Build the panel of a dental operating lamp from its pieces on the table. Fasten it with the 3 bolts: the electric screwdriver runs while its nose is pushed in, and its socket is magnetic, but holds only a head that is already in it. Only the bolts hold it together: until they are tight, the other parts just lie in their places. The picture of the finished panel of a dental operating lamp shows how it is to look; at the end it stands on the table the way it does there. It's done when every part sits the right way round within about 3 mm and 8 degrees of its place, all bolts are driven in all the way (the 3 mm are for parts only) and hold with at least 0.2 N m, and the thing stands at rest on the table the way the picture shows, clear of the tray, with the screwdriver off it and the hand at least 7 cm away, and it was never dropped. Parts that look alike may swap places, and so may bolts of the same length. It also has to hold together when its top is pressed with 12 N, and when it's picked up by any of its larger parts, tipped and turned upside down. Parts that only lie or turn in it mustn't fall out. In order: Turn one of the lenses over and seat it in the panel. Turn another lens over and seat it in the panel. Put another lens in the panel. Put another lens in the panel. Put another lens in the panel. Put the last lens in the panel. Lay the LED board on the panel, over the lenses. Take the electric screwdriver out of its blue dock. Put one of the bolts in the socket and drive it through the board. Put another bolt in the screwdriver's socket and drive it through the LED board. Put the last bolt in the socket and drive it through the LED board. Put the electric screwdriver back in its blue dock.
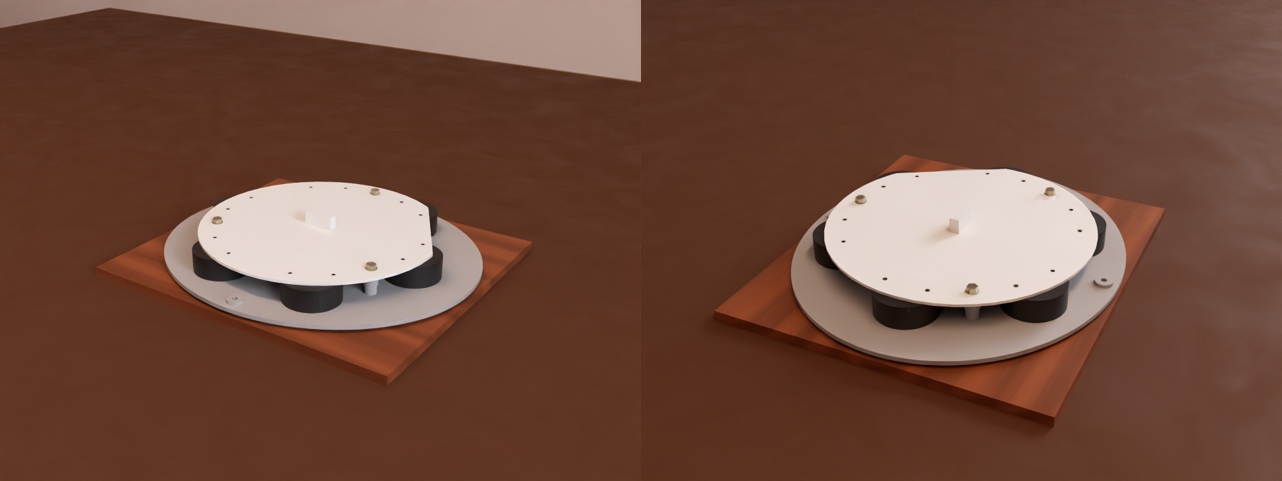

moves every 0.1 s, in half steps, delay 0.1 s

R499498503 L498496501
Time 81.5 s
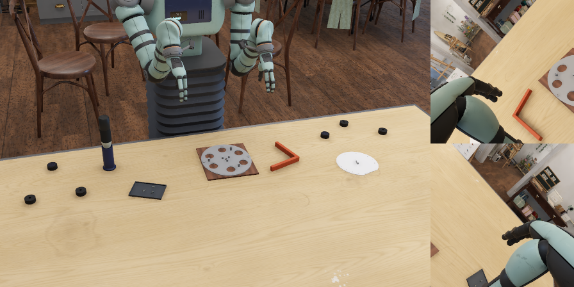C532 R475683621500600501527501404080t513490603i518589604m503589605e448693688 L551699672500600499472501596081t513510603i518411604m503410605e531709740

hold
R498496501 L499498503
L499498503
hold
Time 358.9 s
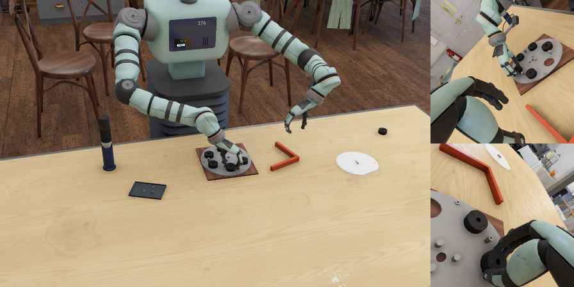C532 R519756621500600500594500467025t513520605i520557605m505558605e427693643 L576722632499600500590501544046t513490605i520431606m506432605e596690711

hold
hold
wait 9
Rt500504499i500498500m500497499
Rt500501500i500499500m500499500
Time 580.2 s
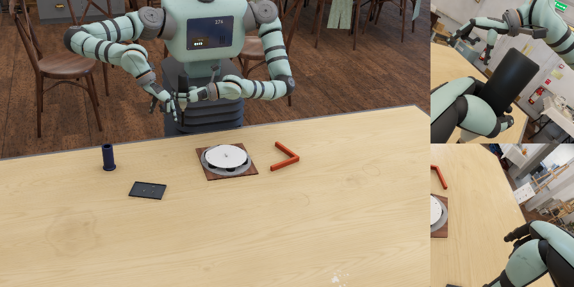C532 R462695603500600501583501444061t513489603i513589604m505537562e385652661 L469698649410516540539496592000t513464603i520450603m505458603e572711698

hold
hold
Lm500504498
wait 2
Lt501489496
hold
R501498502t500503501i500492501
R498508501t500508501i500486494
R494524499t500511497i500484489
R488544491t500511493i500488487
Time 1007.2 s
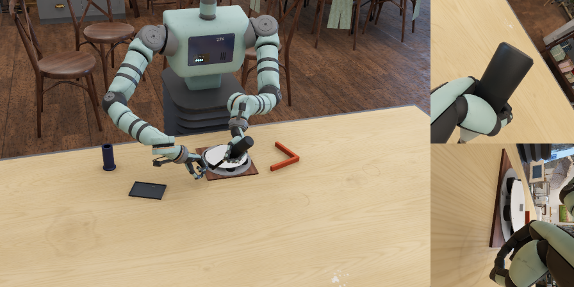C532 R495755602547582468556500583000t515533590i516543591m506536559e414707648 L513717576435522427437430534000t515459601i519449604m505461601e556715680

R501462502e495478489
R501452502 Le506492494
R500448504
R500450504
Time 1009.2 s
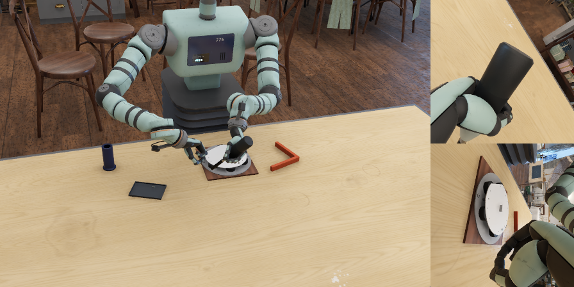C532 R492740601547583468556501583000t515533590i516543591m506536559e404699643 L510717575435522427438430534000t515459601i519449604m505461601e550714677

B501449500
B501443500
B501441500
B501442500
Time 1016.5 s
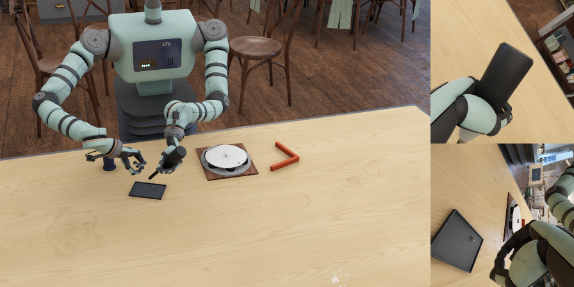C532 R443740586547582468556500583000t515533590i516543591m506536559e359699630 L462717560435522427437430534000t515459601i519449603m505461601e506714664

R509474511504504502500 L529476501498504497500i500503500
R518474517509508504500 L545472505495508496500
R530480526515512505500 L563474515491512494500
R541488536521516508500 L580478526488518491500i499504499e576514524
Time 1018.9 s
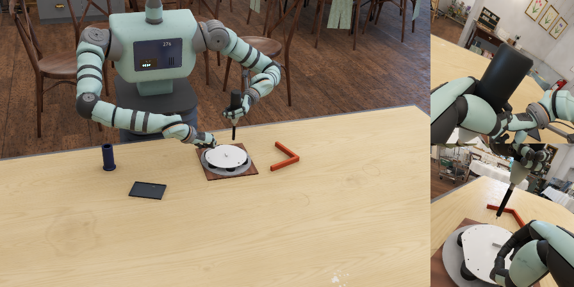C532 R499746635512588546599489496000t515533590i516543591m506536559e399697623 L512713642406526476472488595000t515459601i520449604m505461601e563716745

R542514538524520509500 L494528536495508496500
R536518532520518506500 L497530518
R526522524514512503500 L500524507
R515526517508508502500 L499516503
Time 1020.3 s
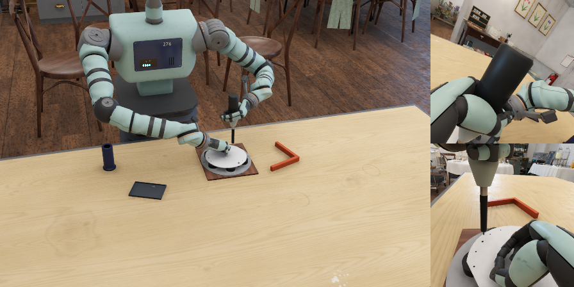C532 R511755645515576563597501476000t515533590i516543591m506536559e410703628 L512722651406527481478492597000t515460601i520449604m505462601e557719755

hold
hold
hold
hold
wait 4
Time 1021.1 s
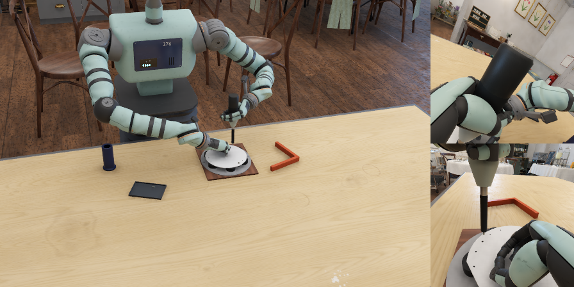C532 R511755645515576563597501476000t515533590i516543591m506536559e410703628 L512722651406527481478492597000t515460601i520449604m505461601e557719755

hold
hold
hold
Lt501491496
hold
hold
Li499504499
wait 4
Lt500492497
hold
hold
Lt500491496
hold
hold
hold
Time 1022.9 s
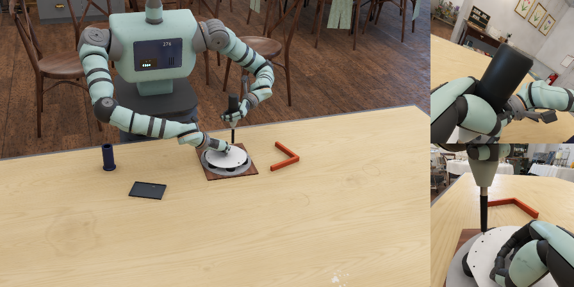C532 R511755645515576563597501476000t515533590i516543591m506536559e410703628 L512722651406527481478492597000t515459601i519450604m505461601e557719755

hold
hold
hold
hold
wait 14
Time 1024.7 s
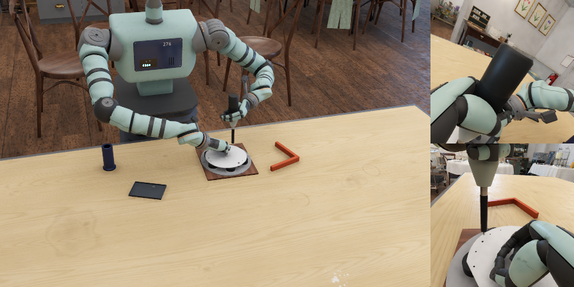C532 R511755645515576563597501476000t515533590i516543591m506536559e410703628 L512722651406527481478492597000t515459601i519450604m505461601e557719755

hold
hold
hold
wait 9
Lt500492497
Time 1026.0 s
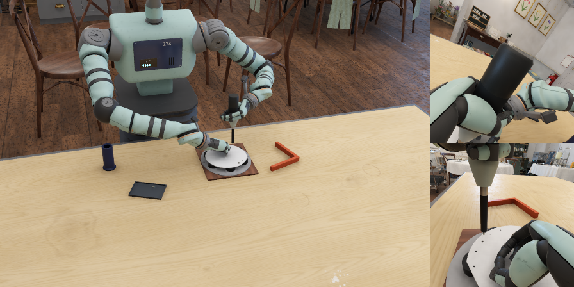C532 R511755645515576563597501476000t515533590i516543591m506536559e410703628 L512722651406527481478492597000t515459601i519450604m505461601e557719755

hold
hold
hold
hold
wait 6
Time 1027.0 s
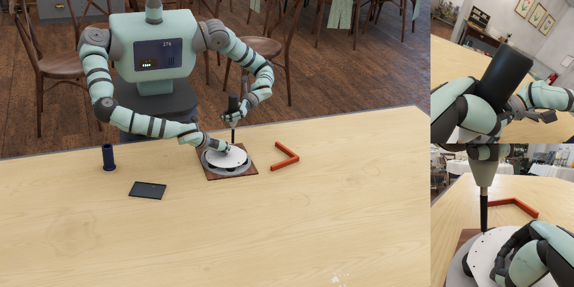C532 R511755645515576563597501476000t515533590i516543591m506536559e410703628 L512722651406527481478492597000t515460601i519450604m505461601e557719755

hold
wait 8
Lt501491496
hold
hold
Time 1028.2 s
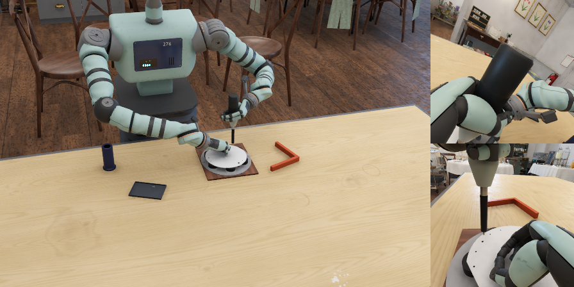C532 R511755645515576563597501476000t515533590i516543591m506536559e410703628 L512722651406527481478492597000t515459601i519450604m505461601e557719755

hold
hold
Lt500492497
hold
hold
Lt500491496
Lm500501500
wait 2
Lm500502499
hold
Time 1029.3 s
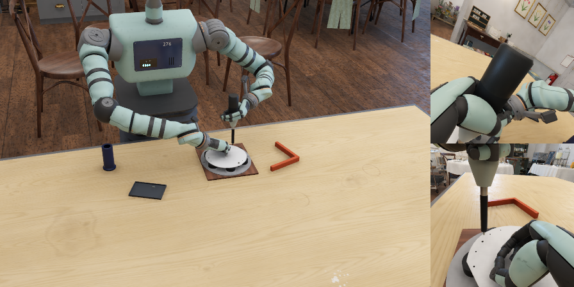C532 R511755645515576563597501476000t515533590i516543591m506536559e410703628 L512722651406527481478492597000t515459601i519450604m505461601e557719755

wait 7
Lt500492497
hold
hold
hold
hold
hold
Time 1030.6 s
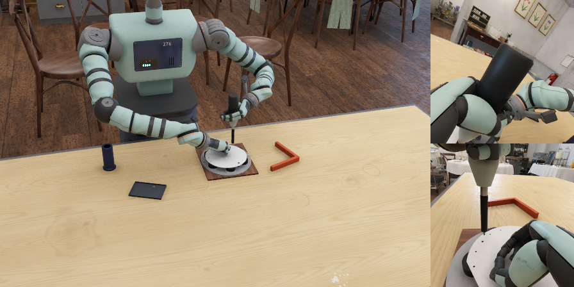C532 R511755645515576563597501476000t515533590i516543591m506536559e410703628 L512722651406527481478492597000t515460601i519450604m505461601e557719755

hold
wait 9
Lt501491496
hold
hold
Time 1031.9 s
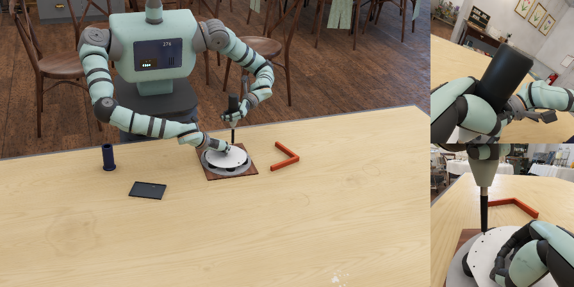C532 R511755645515576563597501476000t515533590i516543591m506536559e410703628 L512722651406527481478492597000t515459601i519450604m505461601e557719755

Lm499503499
hold
Lt500492497
Li500504499m500502499
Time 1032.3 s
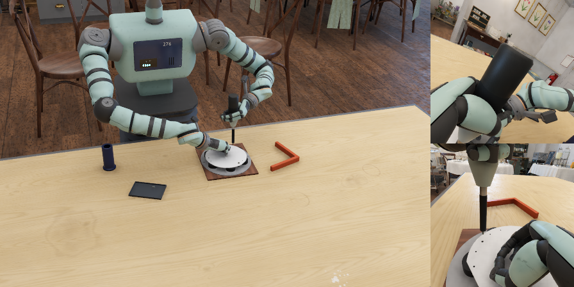C532 R511755645515576563597501476000t515533590i516543591m506536559e410703628 L512722651406527481478492597000t515459601i519450604m504462601e557719755

hold
Lm500501499
hold
hold
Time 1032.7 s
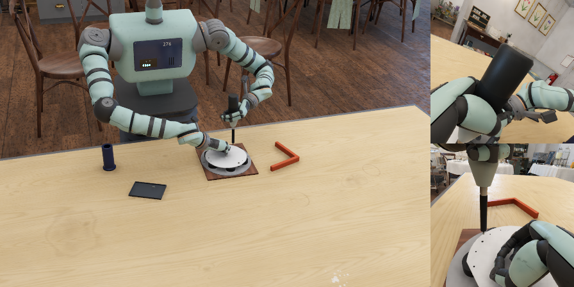C532 R511755645515576563597501476000t515533590i516543591m506536559e410703628 L512722651406527481478492597000t515460601i520450604m504461601e557719755

hold
Lt501491496
Lm500501500
hold
hold
Lm500502499
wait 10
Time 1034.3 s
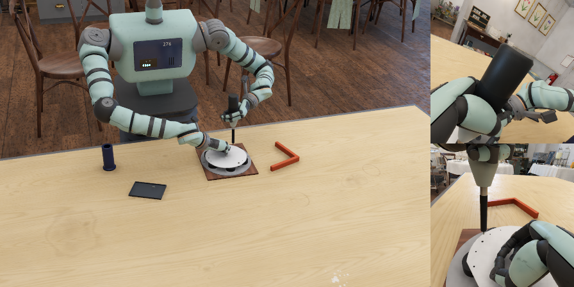C532 R511755645515576563597501476000t515533590i516543591m506536559e410703628 L512722651406527481478492597000t515459601i520450604m504461601e557719755

hold
hold
hold
hold
Lt500492497
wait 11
L495498503497500499500
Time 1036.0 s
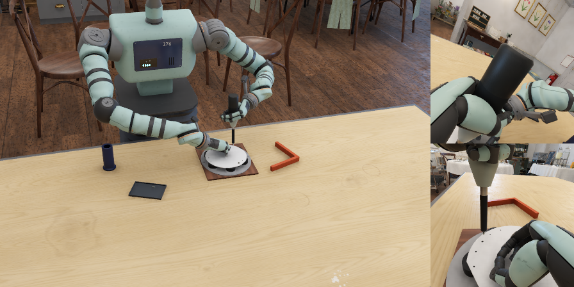C532 R511755645515576563597501476000t515533590i516543591m506536559e410703628 L512722651406527481478492597000t515459601i520450604m504461601e557719755

L493500504497500502500
L491502505497500502500t501491497
L491502505
L493500504498500501500
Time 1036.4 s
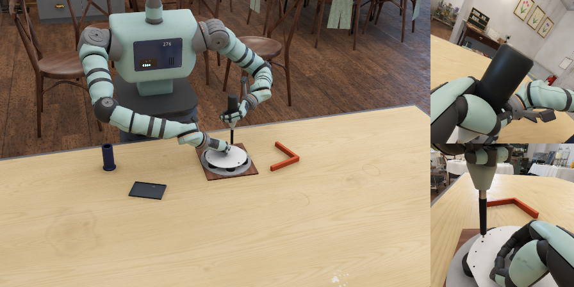C532 R511755645515576563597501476000t515533590i516543591m506536559e410703628 L511723652405525480478494597000t515459601i520450604m504461601e554721756

L497498502t501491496
L498498501m500501500
L498498501
L497498502
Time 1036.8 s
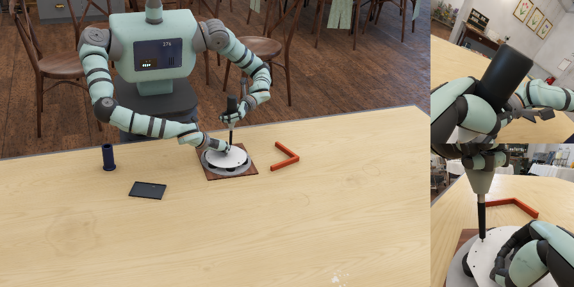C532 R511755645515576563597501476000t515533590i516543591m506536559e410703628 L510724652405524480478494597000t515459601i520450604m504461601e553722756

L497498502m500502499
hold
hold
hold
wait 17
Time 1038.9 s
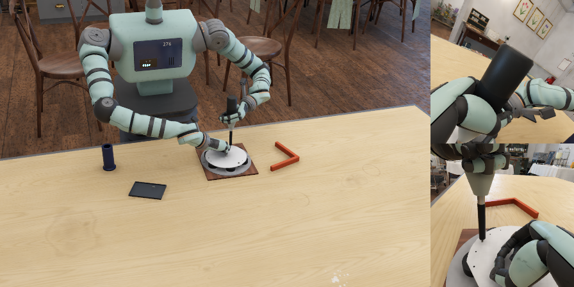C532 R511755645515576563597501476000t515533590i516543591m506536559e410703628 L510724652405524480478494597000t515459601i520450604m504461601e553723756

hold
Li499505499
hold
hold
hold
hold
hold
hold
hold
hold
hold
hold
Li499505498
hold
hold
Li500504499
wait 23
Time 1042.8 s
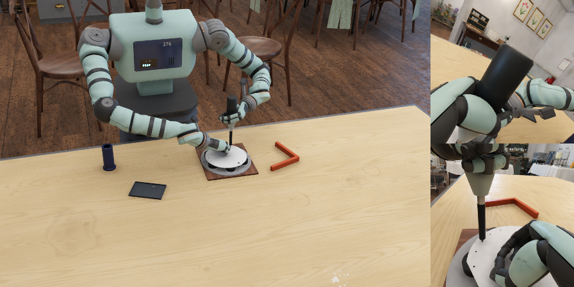C532 R511755645515576563597501476000t515533590i516543591m506536559e410703628 L510724652405524480478494597000t515459601i520450604m504461601e553723756

hold
hold
hold
hold
hold
hold
hold
hold
hold
hold
hold
hold
hold
Li499504499
hold
hold
hold
hold
hold
hold
hold
hold
hold
hold
hold
hold
hold
hold
hold
hold
hold
hold
hold
hold
Lm500502499
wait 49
Lt500492496
hold
Lt500492497
hold
hold
hold
hold
hold
hold
hold
hold
hold
hold
hold
hold
hold
hold
hold
Lt501491496
hold
hold
hold
hold
hold
hold
hold
hold
hold
L499502503
L499508503
